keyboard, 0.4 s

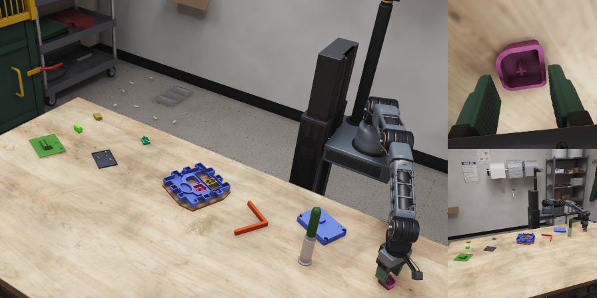R 615 1164 1105, 0 100 0, -84 0 -55, 51. Base. Camera 1964, 4 55 83, 100 -8 0

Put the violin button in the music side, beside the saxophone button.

> f8 s1
